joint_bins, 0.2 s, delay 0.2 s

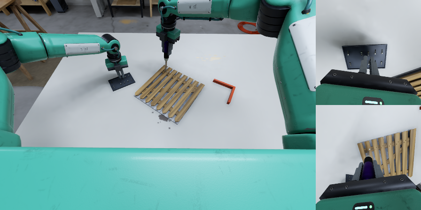R joints 105 8 -120 62 -64 74 86, 725 -42 177, 0 -1 -100, -64 -77 0, 29. L joints 92 34 -115 81 -84 67 62, 674 231 40, 0 0 -100, 29 -96 0, 8. Torso joints 586. Base. Camera 125 2 602, 52 0 -86, 1 -100 0

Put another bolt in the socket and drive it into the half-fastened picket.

128 128 128 128 128 128 128 0 127 128 131 128 127 130 78 21 128 128 128 128
